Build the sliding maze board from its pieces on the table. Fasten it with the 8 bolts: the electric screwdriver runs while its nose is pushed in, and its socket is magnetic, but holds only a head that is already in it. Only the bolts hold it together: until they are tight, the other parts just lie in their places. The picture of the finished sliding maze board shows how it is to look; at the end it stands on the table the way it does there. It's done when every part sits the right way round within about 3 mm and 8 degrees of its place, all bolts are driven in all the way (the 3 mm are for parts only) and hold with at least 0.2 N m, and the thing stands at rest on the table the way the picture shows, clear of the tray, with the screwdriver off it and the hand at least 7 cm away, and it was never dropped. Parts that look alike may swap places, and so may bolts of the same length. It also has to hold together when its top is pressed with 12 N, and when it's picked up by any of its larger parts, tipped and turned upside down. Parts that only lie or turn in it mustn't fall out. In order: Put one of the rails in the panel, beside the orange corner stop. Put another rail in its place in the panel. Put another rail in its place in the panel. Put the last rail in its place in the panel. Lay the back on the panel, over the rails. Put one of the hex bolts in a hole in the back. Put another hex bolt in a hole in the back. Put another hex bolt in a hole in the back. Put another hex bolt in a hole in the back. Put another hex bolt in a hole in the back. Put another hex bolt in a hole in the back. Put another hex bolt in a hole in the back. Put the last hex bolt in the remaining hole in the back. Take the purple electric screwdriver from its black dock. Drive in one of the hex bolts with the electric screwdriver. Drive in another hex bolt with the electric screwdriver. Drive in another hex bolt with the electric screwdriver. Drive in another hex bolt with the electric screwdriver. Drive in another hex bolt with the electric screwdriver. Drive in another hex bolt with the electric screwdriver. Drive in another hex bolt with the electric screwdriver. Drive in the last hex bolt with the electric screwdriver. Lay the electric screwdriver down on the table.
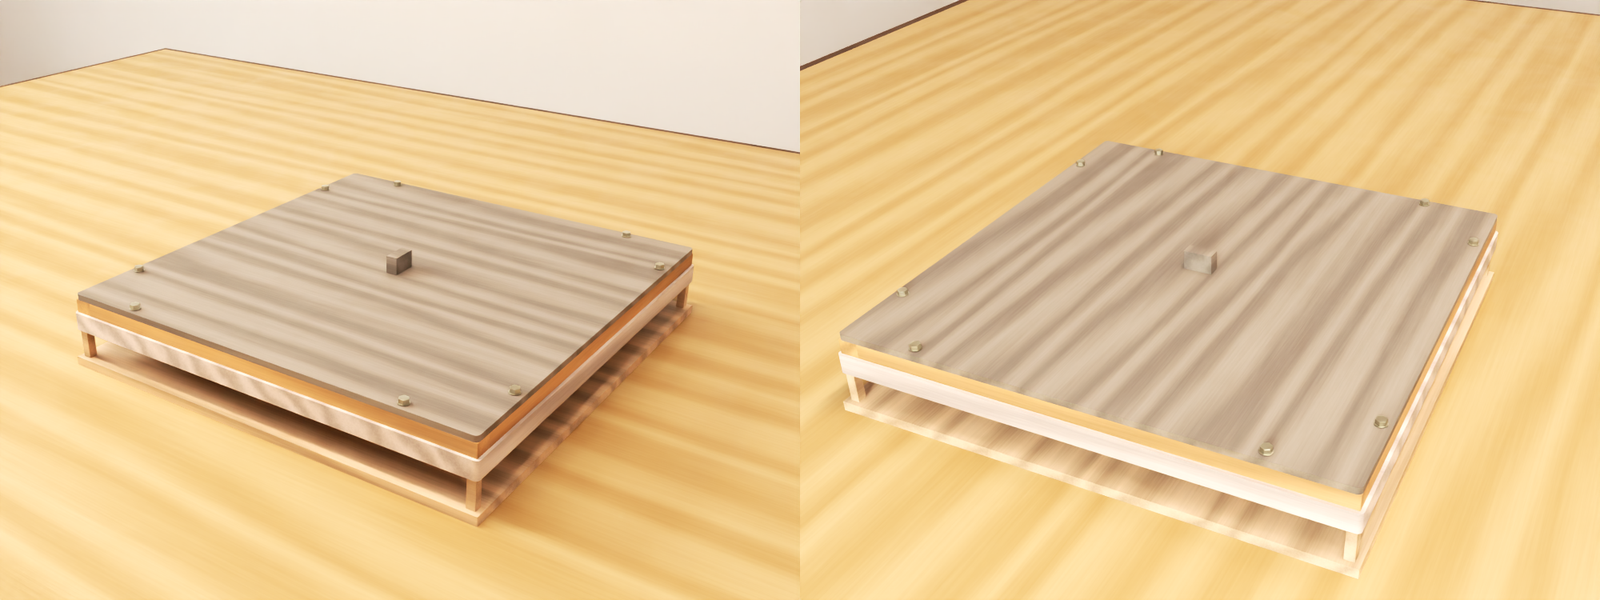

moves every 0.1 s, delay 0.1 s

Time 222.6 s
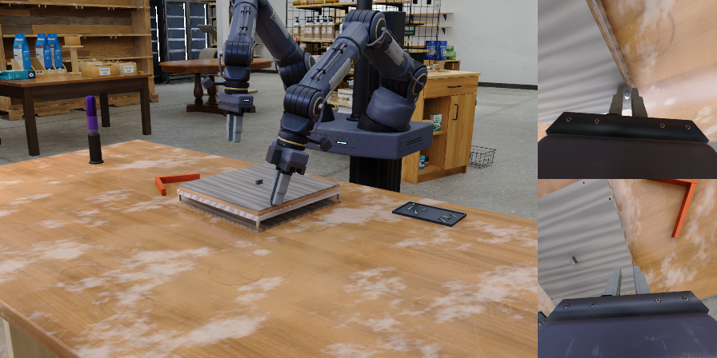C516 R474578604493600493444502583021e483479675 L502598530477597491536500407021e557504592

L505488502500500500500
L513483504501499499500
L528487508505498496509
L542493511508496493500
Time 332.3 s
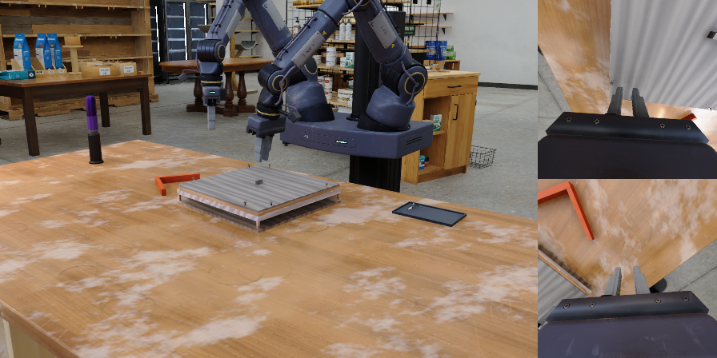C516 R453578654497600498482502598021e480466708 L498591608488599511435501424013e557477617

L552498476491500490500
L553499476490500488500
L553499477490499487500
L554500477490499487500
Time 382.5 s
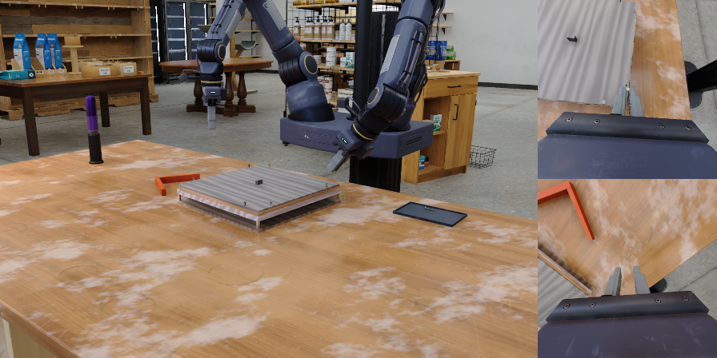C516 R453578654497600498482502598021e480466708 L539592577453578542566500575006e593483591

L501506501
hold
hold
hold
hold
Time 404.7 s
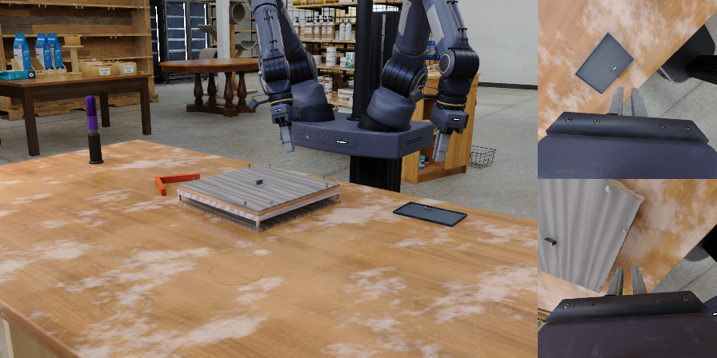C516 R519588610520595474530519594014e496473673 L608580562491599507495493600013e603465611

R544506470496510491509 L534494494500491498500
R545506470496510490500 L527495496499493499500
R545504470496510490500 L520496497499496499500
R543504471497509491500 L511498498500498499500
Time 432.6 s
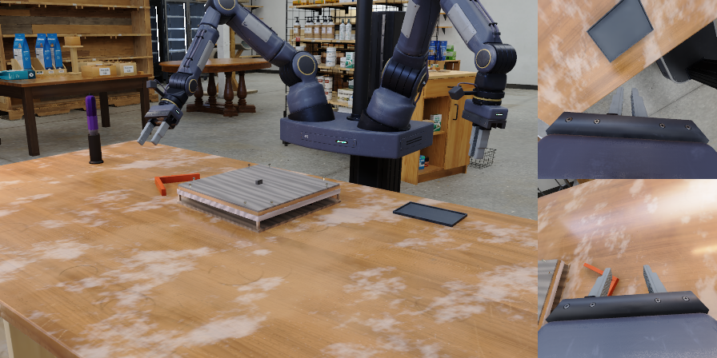C516 R405583632460563433422514561056e456487717 L624578559493600506481493598013e605467609

R472494544489496510500
R471494545489496510500
R471494545488497510500
R471495545488497510500
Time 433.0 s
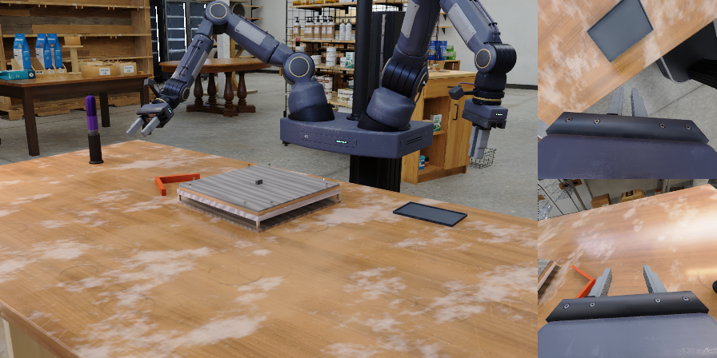C516 R392580651456544422416512554056e453496736 L624578559493600506481493598013e605467609

R472495544490497510500
R471495546490498510500
R471494546490499509500
R472493544491499509500
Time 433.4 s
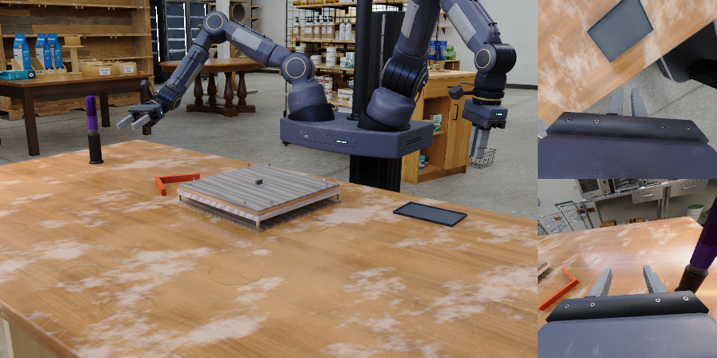C516 R380578670454524414413507549056e451505745 L624578559493600506481493598013e605467609

R472492543492499508500
R472493542492499508500e496529515
R475495535494499507500
R478497528495500505500
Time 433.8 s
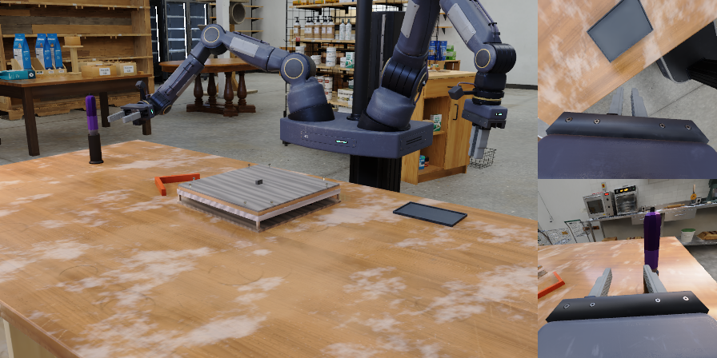C516 R367575689454508412411503546056e449516751 L624578559493600506481493598013e605467609

R481497515496500503500
R484498506
R491499500
hold
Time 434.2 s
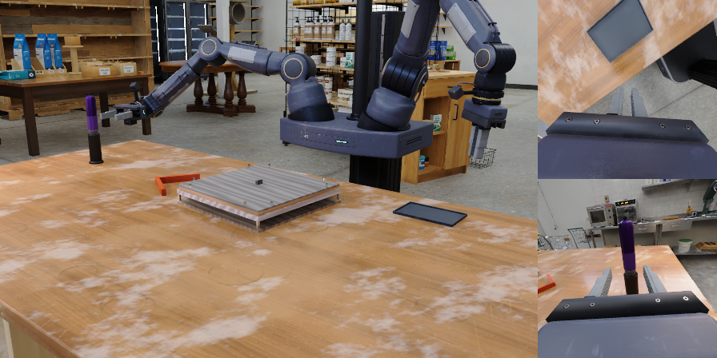C516 R359575695454503411411501546056e447524750 L624578559494600506481493598013e605467609

hold
hold
R501498500
hold
hold
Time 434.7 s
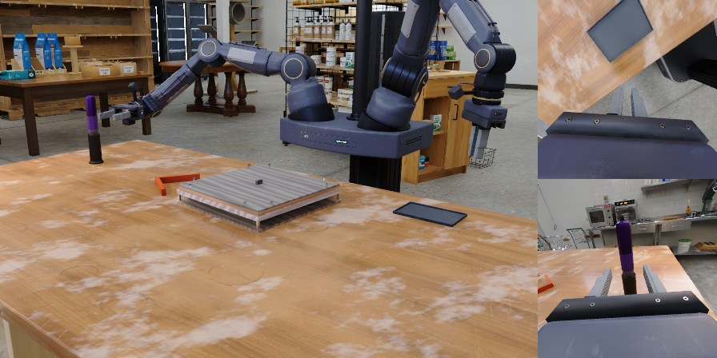C516 R359575694454503411411501546056e447523750 L624578559494600506481493598013e605467609

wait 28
R501499499500501501500
R499499492500504501500
R496498484500508500500
R492498477500512500500
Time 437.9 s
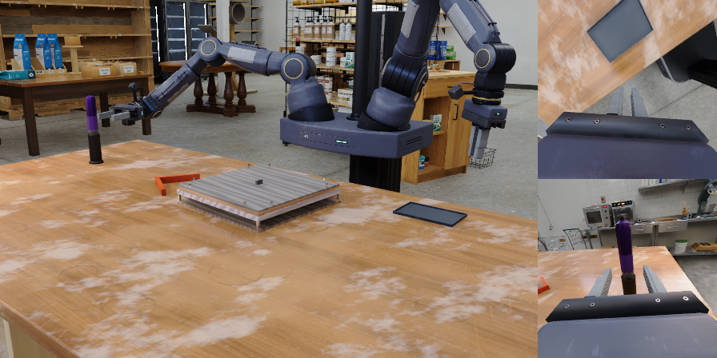C516 R358575691449503414414501551056e447522749 L624578559494600506481493598013e605467609

R487500475500514500500
R486501476500509500500
R487501480500504500500e495510490
R488500486
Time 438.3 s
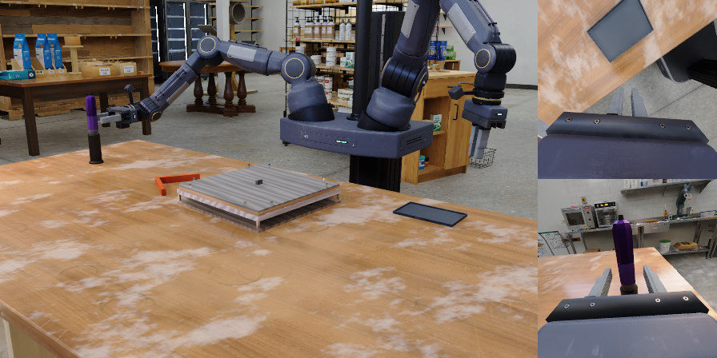C516 R352575680437502422422501563056e445523745 L624578559494600506481493598013e605467609

R492499490
R497498496
R500498499
hold
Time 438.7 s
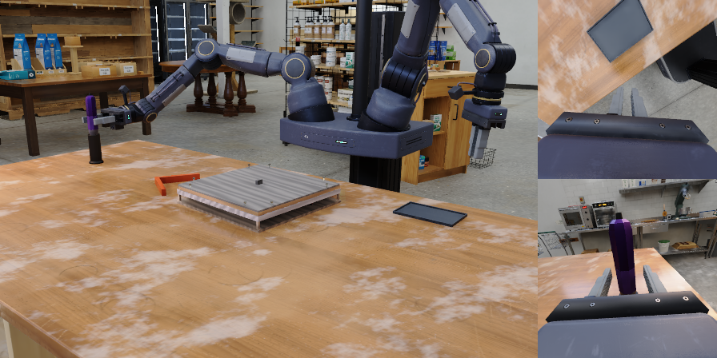C516 R349575677437503422422501563056e444524743 L624578559494600506481493598013e605467609

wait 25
R501499501500500500460
R501499501500500500460
R501499500500500500460
hold
R501499500500500501460
R501499501500500501463
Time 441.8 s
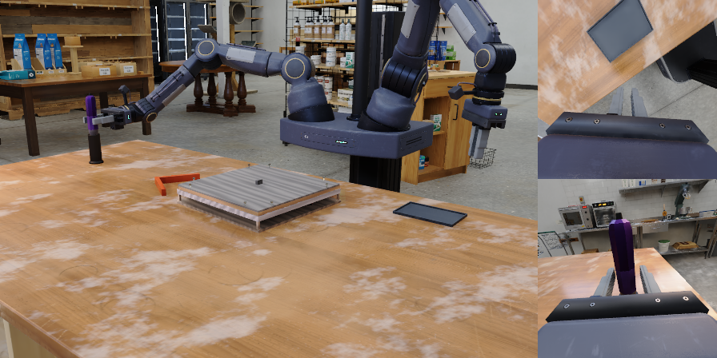C516 R349575677437502422422501563031e444524742 L624578559494600506481493598013e605467609

hold
hold
R500497501 L499500500500500501540
R500488501 L490501498500500503540
R500476501 L479503495500501505540
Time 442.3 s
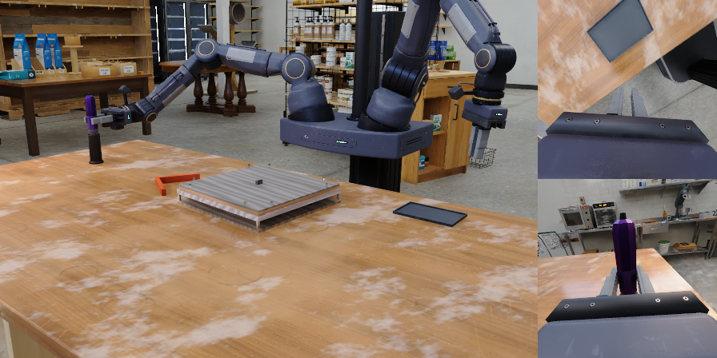C516 R349575677437503422422501563031e444523743 L623578558492600506481493598013e605467608

R501462500 L467504492500501508540
R501455498 L458505490500501511533
R501449498 L451506489499502514500
R502448497 L447508488499502517500
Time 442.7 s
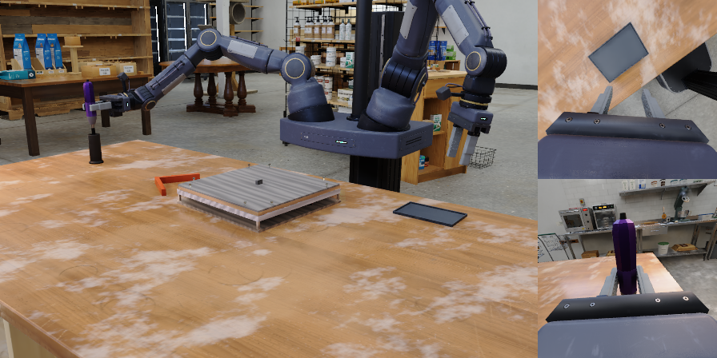C516 R349559677437503423422501563031e448510743 L607580554479598506484491598053e604469605

R508449492500498500500 L447508487499502519500
R517456483499497500500e513470499 L449507487499502519500
R527473472499497501500 L451506487499502519500
R533491464500496501500 L454505488498502519500
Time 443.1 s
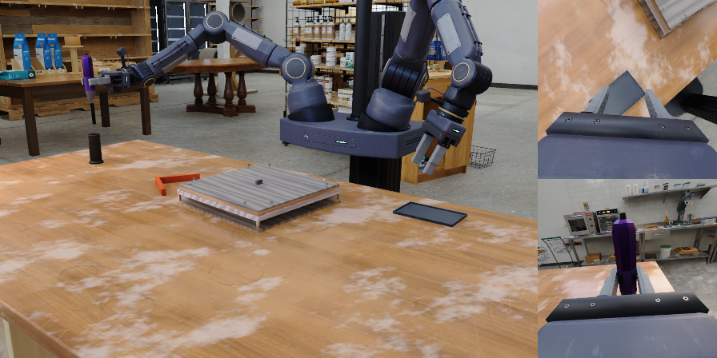C516 R354540672439502421421501561031e453497742 L584583549454589506490488599064e604475598

R537499459500496500500 L453503489498502519500
R538501460500496500500 L455502489498502519500
R537504461500495500500e500497495 L457502489498502519500
R536503461500495500500 L457502488498501519500
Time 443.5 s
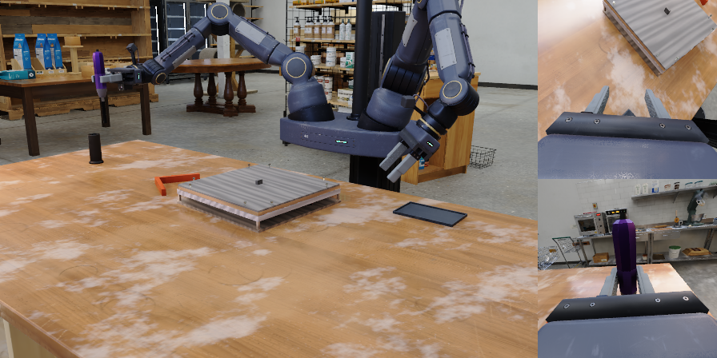C516 R370540654444503417417501556031e455493739 L563585544432573506497489599064e604484590

R537503460499495500500 L456501488498501519500
R537502459499494501500 L456502489497501519500
R538503459500494501500 L454502490497501519500
R536504463500495500500 L455502491497500518500
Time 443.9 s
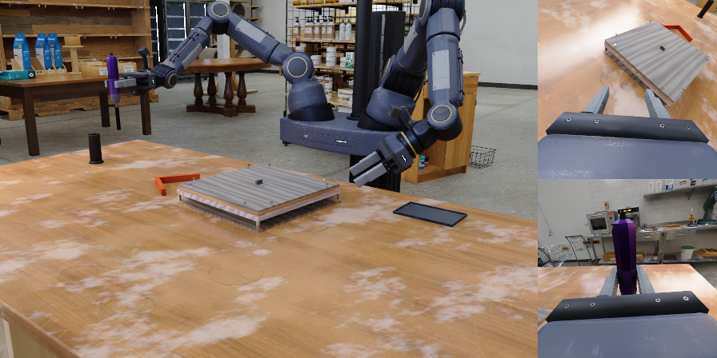C516 R385542636450502413413501550031e454493734 L543586539414551506502492600064e604496581

R537504462500494500500 L451502490497500519500
R537503460500494500500 L450503488497500519500
R537502459500494500500 L453504488498500516500
R538502459500494500500 L456504490498500514500
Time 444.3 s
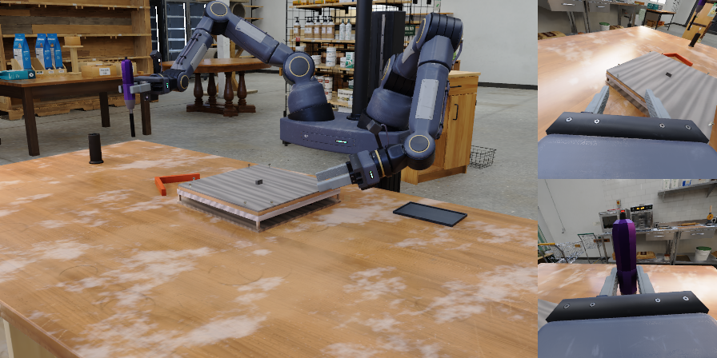C516 R401544619458503409409501542031e452493725 L521588534404526505504496600064e599513574

R538503460500494500500 L463503492498500511500
R538503461500494500500 L470503493499500508500
R536503462499495500500 L478502495499499506500
R538504460499495500500 L485501497499499504500
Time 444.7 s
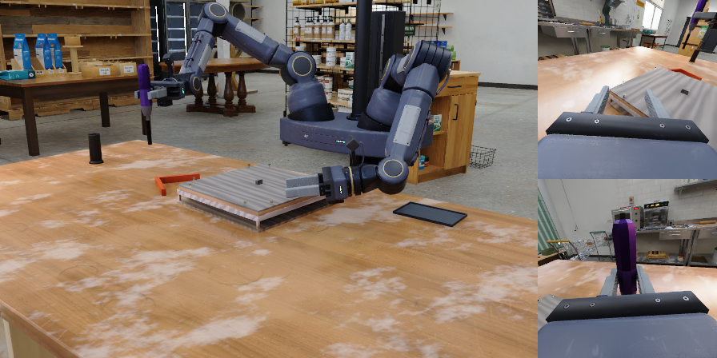C516 R417546601466503406406501534031e451495713 L506589530401512505505499600064e593526572

R538503460500494500500 L493500498
R538501461500494500500e501510470 L498499500500500501500
R537501462500494500500 L501499501
R538502462500495500500
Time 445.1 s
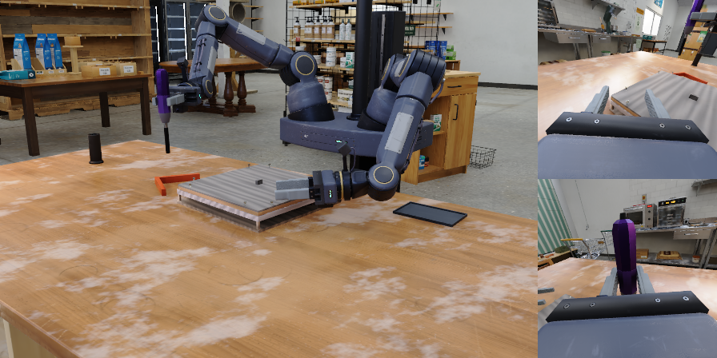C516 R434548583474503403403501526031e452499700 L503590529400509505505499600064e592528572

R538503462500495500500
R537504462499495500500
R537504462499495500500
R538502461500495500500
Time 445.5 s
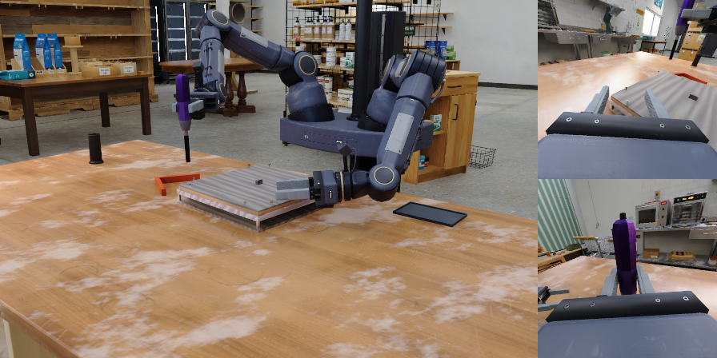C516 R450550565482502402402501518031e456504685 L503590529400509505505499600064e592528572

R537502461500495501500
R535503462500495500500
R536503463500496500500
R535502465500496500500
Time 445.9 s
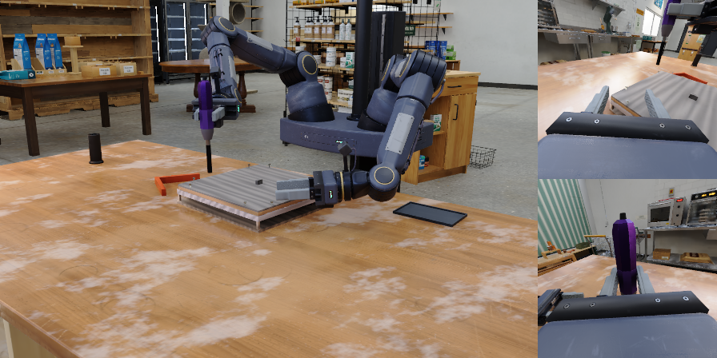C516 R466552547489503401401501511031e463509669 L503590529400509505505499600064e592528572

R533503467499496500500
R530503469499497500500
R524503475500498500500
R519503480e514516483
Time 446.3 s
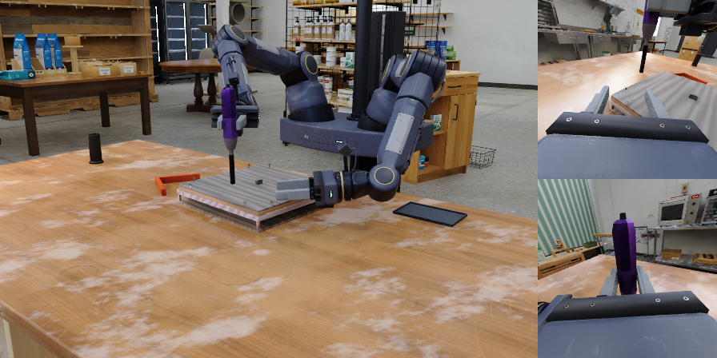C516 R480555533494502400400501506031e472515658 L503590529400509505505499600064e592528572

R513506486500499500500 Le495501501
R508506492
R502502498
hold
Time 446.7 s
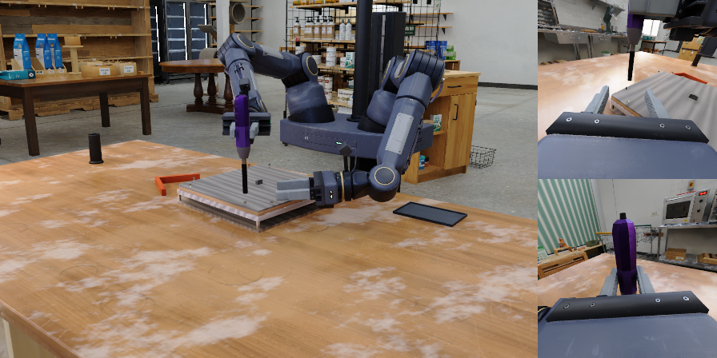C516 R485558526495503400400501505031e475520654 L503590529400509505505499600064e591528572

hold
hold
R500498501
hold
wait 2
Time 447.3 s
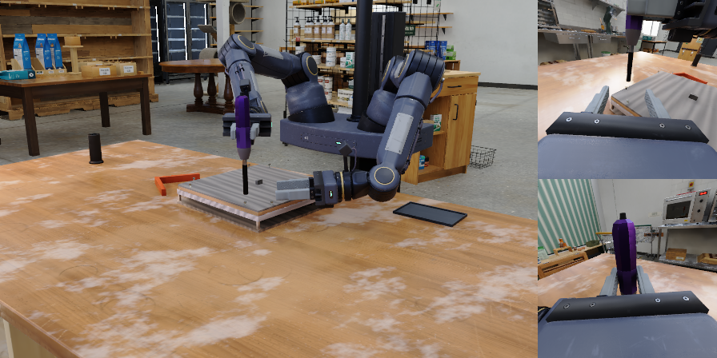C516 R485558526495503400400501505031e475520654 L503590529400509505505499600064e591528572

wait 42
R500499502
R500502501
R500505501
R500506500
R501505500
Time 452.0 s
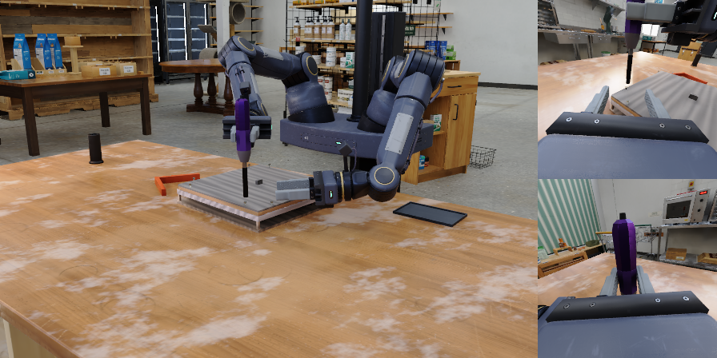C516 R485560526495503400400501505031e475522653 L503590529400509505505499600064e591528572

R501503501
R500500501
R499499501
hold
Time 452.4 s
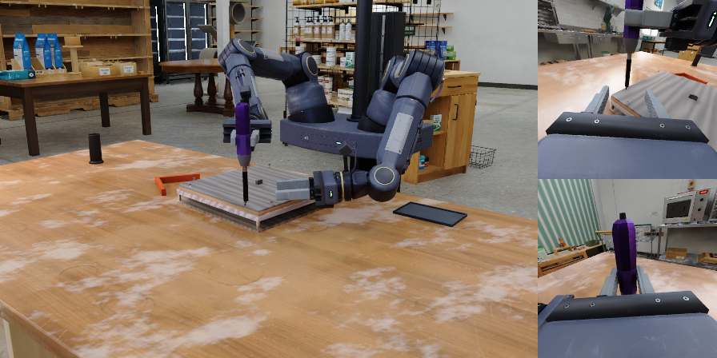C516 R485561526495503400400501505031e475523653 L503590529400509505505499600064e591528572

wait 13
R499499502
R499500501
hold
hold
